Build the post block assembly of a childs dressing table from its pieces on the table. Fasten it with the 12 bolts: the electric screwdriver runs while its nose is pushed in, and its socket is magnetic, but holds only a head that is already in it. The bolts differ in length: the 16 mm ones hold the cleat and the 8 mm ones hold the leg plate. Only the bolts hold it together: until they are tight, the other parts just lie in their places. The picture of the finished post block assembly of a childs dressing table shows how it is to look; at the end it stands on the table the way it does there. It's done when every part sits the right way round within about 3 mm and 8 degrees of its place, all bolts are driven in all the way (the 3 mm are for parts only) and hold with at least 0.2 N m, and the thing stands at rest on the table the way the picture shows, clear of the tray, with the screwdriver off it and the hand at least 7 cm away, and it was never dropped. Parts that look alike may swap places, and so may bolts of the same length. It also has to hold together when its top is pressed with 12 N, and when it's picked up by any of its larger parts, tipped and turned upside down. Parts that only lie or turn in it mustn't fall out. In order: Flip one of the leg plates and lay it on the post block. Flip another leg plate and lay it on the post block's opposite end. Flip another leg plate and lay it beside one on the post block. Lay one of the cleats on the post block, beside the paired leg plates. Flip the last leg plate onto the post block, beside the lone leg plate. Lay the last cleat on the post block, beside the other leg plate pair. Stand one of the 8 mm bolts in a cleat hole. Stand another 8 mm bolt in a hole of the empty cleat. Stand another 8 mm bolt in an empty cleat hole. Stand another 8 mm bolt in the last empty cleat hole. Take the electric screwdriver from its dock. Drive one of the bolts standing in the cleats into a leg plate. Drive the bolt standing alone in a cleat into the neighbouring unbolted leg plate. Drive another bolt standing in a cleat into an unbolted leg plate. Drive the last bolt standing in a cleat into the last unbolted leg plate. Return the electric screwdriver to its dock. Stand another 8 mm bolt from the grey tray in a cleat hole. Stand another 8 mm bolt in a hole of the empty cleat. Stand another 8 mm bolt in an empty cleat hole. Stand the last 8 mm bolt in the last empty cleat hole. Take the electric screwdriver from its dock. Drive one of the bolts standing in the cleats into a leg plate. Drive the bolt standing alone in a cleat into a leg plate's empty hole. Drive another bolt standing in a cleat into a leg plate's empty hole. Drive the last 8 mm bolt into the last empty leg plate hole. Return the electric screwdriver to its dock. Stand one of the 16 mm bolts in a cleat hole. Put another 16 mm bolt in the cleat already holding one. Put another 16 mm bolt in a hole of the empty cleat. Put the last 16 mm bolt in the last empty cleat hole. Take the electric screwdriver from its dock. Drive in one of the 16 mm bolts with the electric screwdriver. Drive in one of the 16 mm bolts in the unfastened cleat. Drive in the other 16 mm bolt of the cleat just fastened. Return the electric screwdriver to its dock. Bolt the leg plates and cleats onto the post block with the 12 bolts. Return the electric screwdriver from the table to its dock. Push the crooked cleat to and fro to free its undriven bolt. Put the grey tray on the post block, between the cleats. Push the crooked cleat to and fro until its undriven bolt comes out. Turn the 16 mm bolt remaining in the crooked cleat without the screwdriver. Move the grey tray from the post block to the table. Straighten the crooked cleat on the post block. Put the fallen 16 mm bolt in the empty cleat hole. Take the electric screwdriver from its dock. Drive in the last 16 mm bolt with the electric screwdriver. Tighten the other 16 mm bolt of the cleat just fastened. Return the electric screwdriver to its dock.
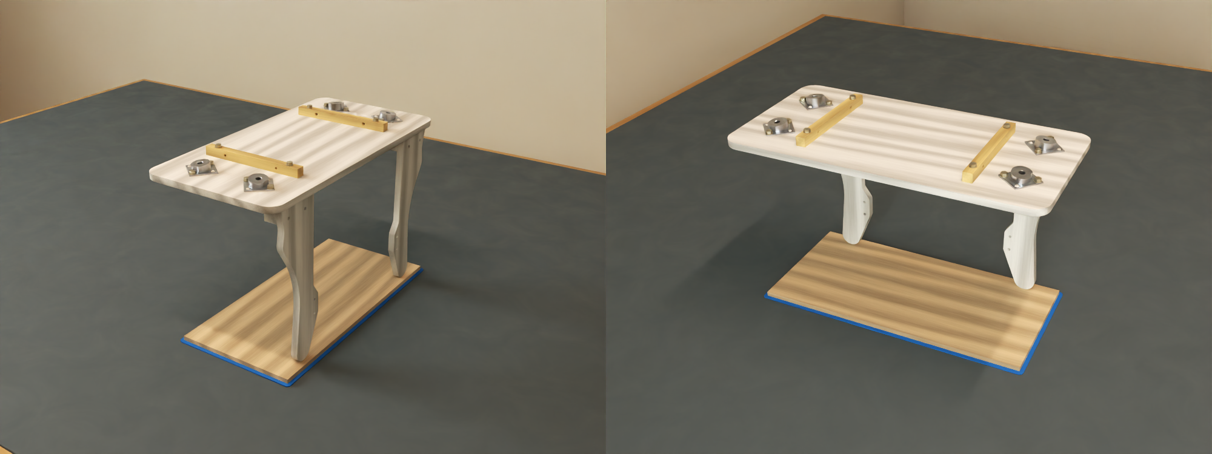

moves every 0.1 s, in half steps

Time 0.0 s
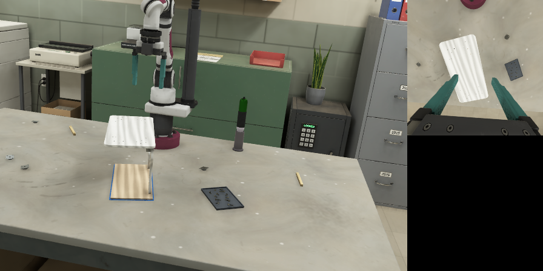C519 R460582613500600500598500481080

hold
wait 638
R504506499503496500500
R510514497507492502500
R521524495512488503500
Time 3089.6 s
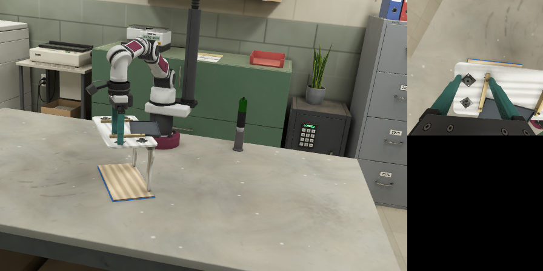C519 R443618575500600501460499592065

hold
hold
hold
hold
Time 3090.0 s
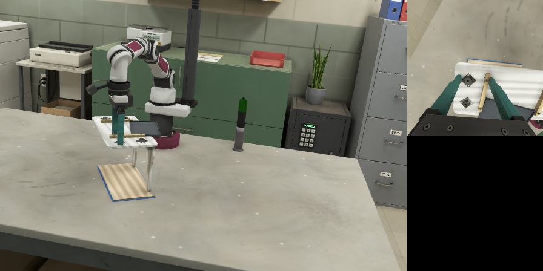C519 R443618575500600501460499592065

hold
hold
hold
hold
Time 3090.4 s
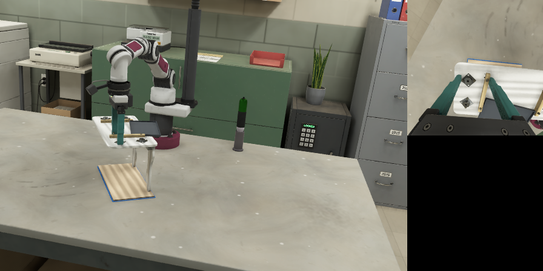C519 R443618575500600501461499592065

hold
hold
hold
hold
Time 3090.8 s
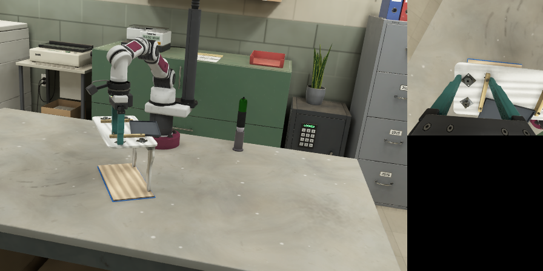C519 R443618575500600501461499592065

hold
hold
hold
hold
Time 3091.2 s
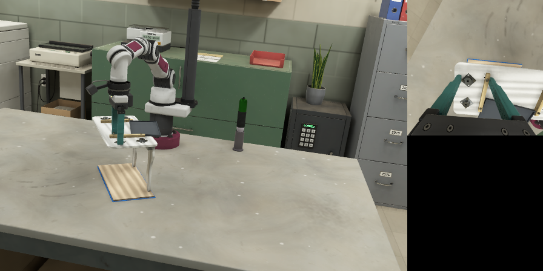C519 R443618575500600501461499592065

hold
hold
hold
hold
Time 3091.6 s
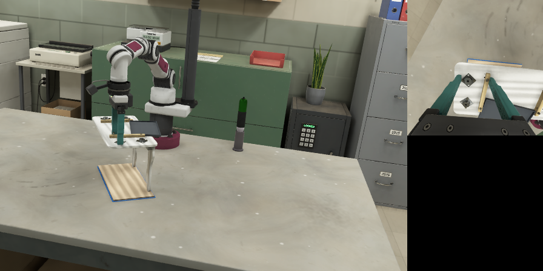C519 R443618575500600501461499592065

hold
hold
hold
hold
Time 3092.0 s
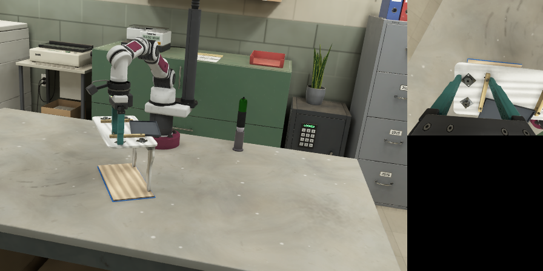C519 R443618575500600501461499592065

hold
hold
hold
hold
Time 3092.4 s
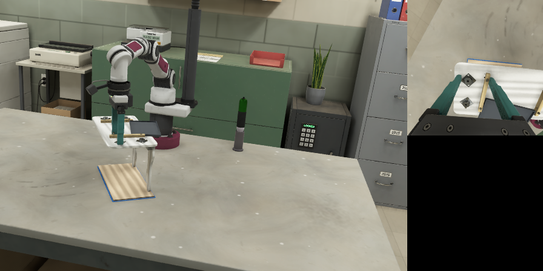C519 R443618575500600501461499592065

hold
hold
hold
hold
